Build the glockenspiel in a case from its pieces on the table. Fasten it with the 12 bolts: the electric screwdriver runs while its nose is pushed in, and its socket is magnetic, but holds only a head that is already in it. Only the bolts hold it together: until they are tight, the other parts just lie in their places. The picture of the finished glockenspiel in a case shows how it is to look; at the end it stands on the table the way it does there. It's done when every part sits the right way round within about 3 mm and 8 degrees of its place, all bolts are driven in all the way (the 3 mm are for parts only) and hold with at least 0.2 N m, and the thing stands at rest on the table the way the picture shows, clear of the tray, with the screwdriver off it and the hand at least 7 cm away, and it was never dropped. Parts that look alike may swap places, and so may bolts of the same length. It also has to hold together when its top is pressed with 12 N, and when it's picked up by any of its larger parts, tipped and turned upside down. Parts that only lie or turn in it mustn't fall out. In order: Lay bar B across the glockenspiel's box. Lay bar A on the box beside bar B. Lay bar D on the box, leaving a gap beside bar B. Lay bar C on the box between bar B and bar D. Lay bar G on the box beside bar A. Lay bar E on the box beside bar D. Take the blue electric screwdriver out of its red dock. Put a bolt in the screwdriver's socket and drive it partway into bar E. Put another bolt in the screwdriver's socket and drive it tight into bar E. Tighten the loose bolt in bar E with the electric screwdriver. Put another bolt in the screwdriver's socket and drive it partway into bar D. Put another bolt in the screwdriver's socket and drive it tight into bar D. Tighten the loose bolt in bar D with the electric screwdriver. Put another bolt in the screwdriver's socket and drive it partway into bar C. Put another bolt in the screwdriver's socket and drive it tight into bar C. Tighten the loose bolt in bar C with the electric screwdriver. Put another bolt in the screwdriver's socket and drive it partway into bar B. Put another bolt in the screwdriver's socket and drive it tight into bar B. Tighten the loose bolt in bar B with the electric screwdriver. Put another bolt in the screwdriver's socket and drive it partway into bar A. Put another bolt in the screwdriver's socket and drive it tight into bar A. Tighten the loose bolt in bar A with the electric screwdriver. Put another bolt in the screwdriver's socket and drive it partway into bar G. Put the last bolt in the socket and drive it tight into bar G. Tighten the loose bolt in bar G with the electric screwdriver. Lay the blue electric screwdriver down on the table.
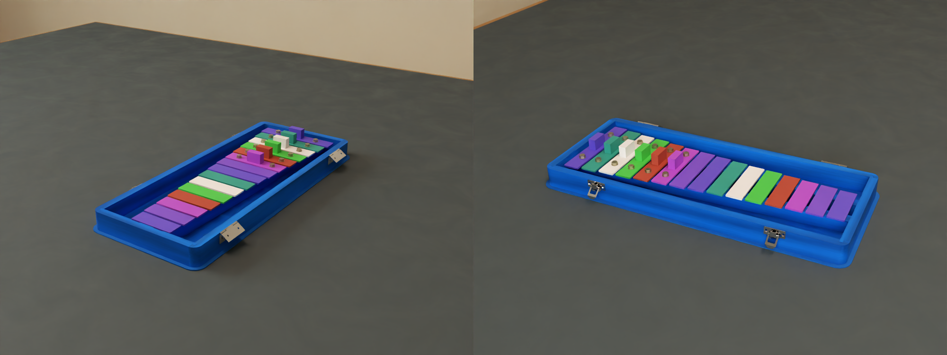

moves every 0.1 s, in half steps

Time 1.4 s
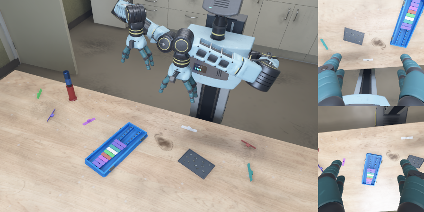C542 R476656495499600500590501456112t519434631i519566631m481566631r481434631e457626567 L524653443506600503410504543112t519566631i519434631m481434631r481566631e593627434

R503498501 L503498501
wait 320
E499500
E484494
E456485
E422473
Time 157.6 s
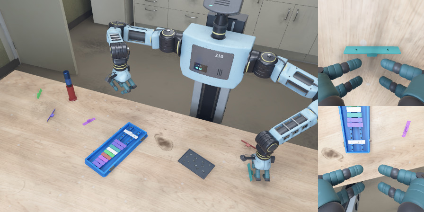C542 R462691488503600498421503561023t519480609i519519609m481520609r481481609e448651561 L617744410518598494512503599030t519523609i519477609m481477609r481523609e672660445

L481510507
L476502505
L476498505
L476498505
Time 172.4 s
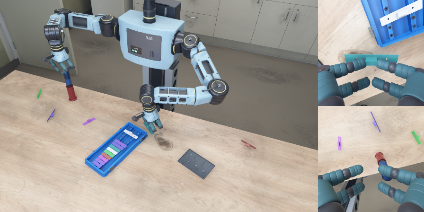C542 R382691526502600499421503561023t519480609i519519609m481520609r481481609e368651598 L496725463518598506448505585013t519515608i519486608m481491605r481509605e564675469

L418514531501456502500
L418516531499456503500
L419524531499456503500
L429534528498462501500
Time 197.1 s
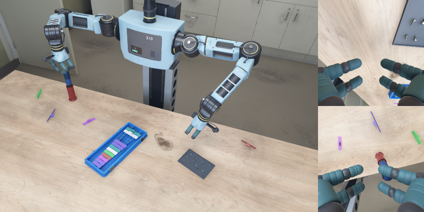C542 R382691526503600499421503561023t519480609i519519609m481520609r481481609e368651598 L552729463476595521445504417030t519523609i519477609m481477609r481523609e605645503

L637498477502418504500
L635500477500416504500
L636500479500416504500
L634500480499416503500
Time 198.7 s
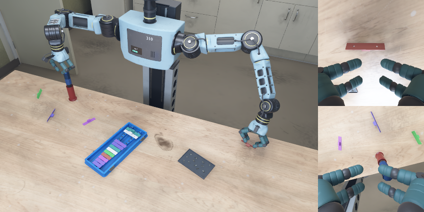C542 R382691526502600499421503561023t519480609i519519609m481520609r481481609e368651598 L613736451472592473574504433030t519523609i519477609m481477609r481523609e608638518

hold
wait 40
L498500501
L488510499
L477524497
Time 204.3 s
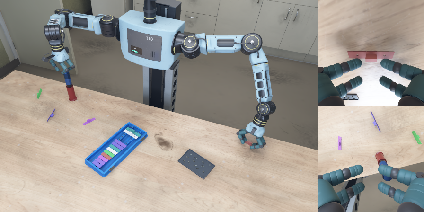C542 R382691526502600499421503561023t519480609i519519609m481520609r481481609e368651598 L613743456471592473575503434030t519523609i519477609m481477609r481523609e608641518

hold
hold
Le494486483
hold
hold
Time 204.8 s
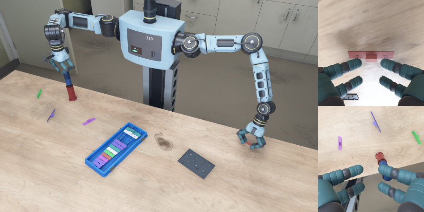C542 R382691526502600499421503561023t519480609i519519609m481520609r481481609e368651598 L613743456471592473575504434030t519523609i519477609m481477609r481523609e608640516

hold
hold
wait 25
L501500502r500499500
L502506504t500498499i500503499m500503499r500496498
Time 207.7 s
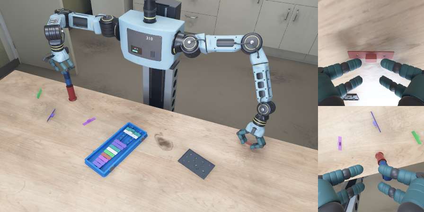C542 R382691526502600499421503561023t519480609i519519609m481520609r481481609e368651598 L613743456471592473575503434030t519523609i519477609m481477609r481523609e607639515

L503510505502500499500t500496498i500505497m500505497r500494497
L503510505t500495498i500507497m500507497r500493497
Lt500496498i500506497m500506497r500494497
Lt500497499i500505498m500505498r500495498
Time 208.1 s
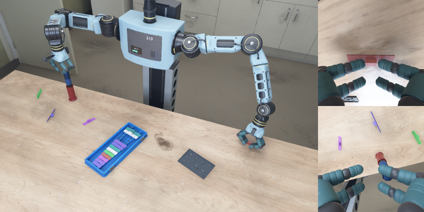C542 R382691526502600499421503561023t519480609i519519609m481520609r481481609e368651598 L614745456472592473575504434019t519518607i519484606m481484606r481516606e607640515

Lt500497499i500504499m500504499
L499500503r500497500
Lt500497499i500503499m500503500
Li500503499r500498500
Lt500497500i500504500r500498500
Lt500497500
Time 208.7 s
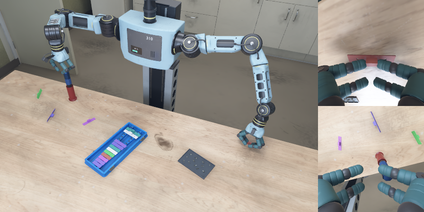C542 R382691526502600499421503561023t519480609i519519609m481520609r481481609e368651598 L614745456472592474575504434014t519516607i519486606m481488605r481512605e607640515

Li500504499m500501500
Lt500496499i500505498m500502500r500499500
Lr500499500
hold
Lr500499500
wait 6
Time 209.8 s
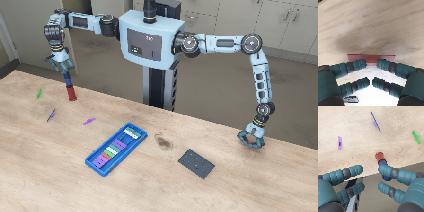C542 R382691526502600499421503561023t519480609i519519609m481520609r481481609e368651598 L614745456472592474575504434013t519515608i519486607m481490605r481510605e607640515

Le490484469
hold
hold
L498502501500500500500
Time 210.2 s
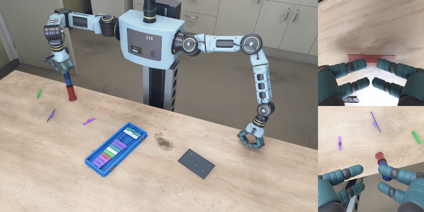C542 R382691526502600499421503561023t519480609i519519609m481520609r481481609e368651598 L614745456472592474575504434013t519515608i519486607m481490605r481510605e606638511

hold
hold
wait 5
L499490503
L498468501
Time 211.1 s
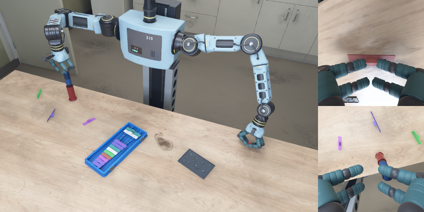C542 R382691526502600499421503561023t519480609i519519609m481520609r481481609e368651598 L614745456472592474575504433013t519515608i519486607m481490605r481510605e606637511

L492440502500506500500
L477414502500514500500
L449416504500532500500
L415440506501552502500
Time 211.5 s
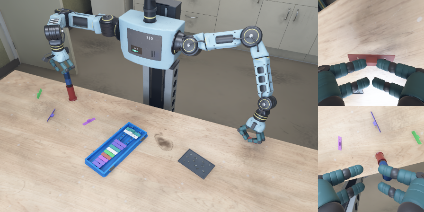C542 R382691526502600499421503561023t519480609i519519609m481520609r481481609e368651598 L611733456471593476570503428013t519515608i519486608m481490605r481510605e604629514

L388466505501566502500
L375486507501576502500
L369496508499578503500
L367498508499580503500
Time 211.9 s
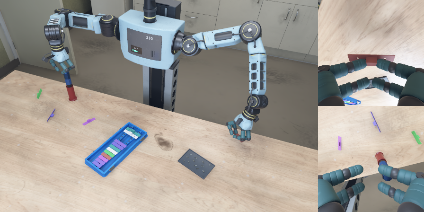C542 R382691526502600499421503561023t519480609i519519609m481520609r481481609e368651598 L593729458464593490536504407013t519515608i519486608m481490605r481510605e603625513

L365498509499580503500e499516474
L365498509501580502500
L365498509500578500500
L367498508500578500500
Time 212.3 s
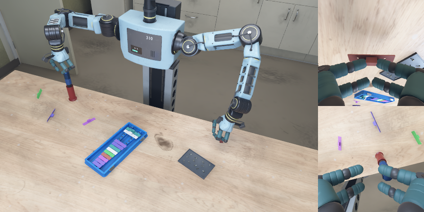C542 R382691526502600499421503561023t519480609i519519609m481520609r481481609e368651598 L572729459462592507491504400013t519515608i519486608m481490605r481510605e602628508

L365498509498578501500
L365498509499578503500
L365498512499578503500
L366498511499578503500
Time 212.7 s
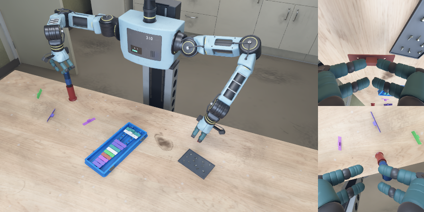C542 R382691526502600499421503561023t519480609i519519609m481520609r481481609e368651598 L550729460469592524448504415013t519515608i519486608m481490605r481510605e602640500

L365498509499578503500
L366498507498576501500
L368498506498576501500e420674436
L366496507498576501500
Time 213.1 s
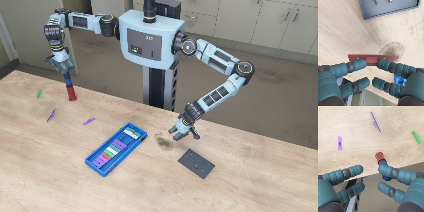C542 R382691526502600499421503561023t519480609i519519609m481520609r481481609e368651598 L530729460481592535416504446013t519515608i519486608m481490605r481510605e596667491

L363496508498578501500
L362496511498580501500
L360496512498580501500
L361498514498580501500e346528430
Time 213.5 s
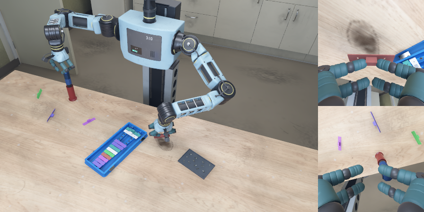C542 R382691526502600499421503561023t519480609i519519609m481520609r481481609e368651598 L507729460498592539401503488013t519515608i519486608m481490605r481510605e574685479

L361498514498578501500e346492430
L363498513498578501500e345466437
L365498512498578501500e343456451
L369502512496576502500e341454470
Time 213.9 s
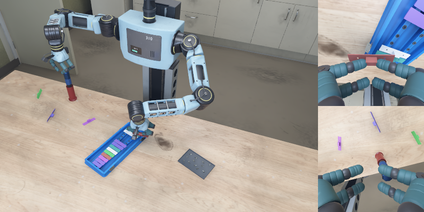C542 R382691526502600499421503561023t519480609i519519609m481520609r481481609e368651598 L484729460516592537406503533013t519515608i519486608m481490605r481510605e548683468

L392514510496564502500
L431532508497542503500
L467536504
L490528502499508503500
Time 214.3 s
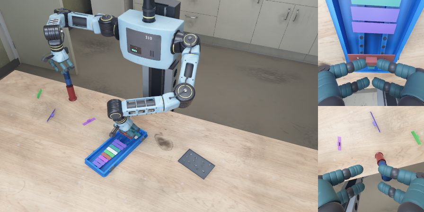C542 R382691526503600499421503561023t519480609i519519609m481520609r481481609e368650598 L469733461526592530419504559013t519515608i519486608m481490605r481510605e530679468

hold
hold
hold
hold
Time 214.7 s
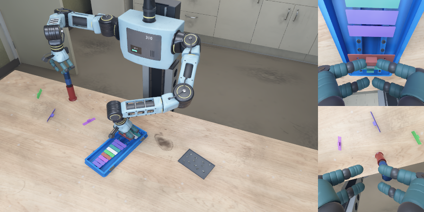C542 R382691526503600498421503561023t519480609i519519609m481520609r481481609e368650598 L468735461526592529420503560013t519515608i519486608m481490605r481510605e529680468

hold
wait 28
L503500501
L503506501503500497500
L504514500508502494500
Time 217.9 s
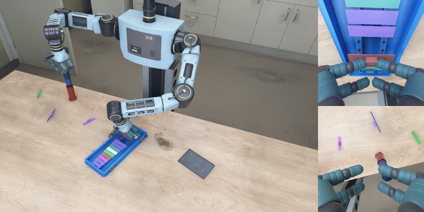C542 R382691526503600498421503561023t519480609i519519609m481520609r481481609e368650598 L469735461526592530420503559013t519515608i519486608m481490605r481510605e529680468

L502520499510502493500
L502522499
L503516501
L503508501502500499500
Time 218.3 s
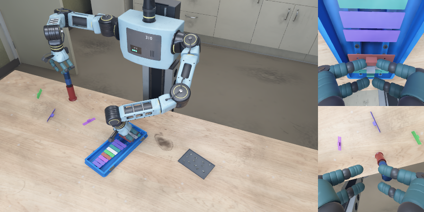C542 R382691526503600498421503561023t519480609i519519609m481520609r481481609e368650598 L468739460529590534420503560013t519515608i519486608m481490605r481510605e526681469

hold
L503500501500500500500
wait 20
L502500499
L502502499
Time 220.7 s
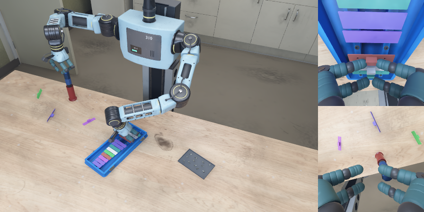C542 R382691526503600498421503561023t519480609i519519609m481520609r481481609e368650598 L469739460529589534420503560013t519515608i519486608m481490605r481510605e526681469

hold
L503502501
hold
hold
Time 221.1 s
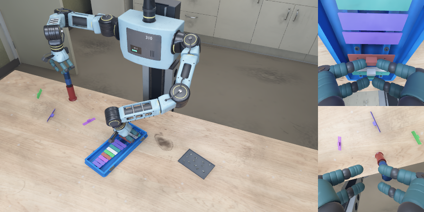C542 R382691526503600498421503561023t519480609i519519609m481520609r481481609e368650598 L469740460529589534420503560013t519515608i519486608m481490605r481510605e526681469

hold
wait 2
Le497492495
hold
hold
